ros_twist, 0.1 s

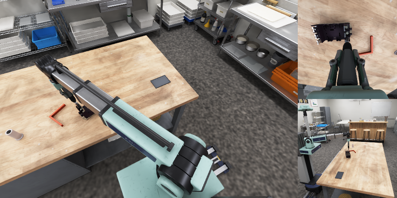R 689 344 230, 0 1 -100, -36 93 1, 29. Base. Camera 19 138 899, 52 -25 -82, -44 -90 0

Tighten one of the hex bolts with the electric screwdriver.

twist: {linear: {x: -0.002, y: 0.000, z: -0.003}, angular: {x: 0.00, y: 0.00, z: 0.00}}
gripper: {position: 0.000}
cmd_vel: {linear: {x: 0.000, y: 0.000}, angular: {z: 0.00}}
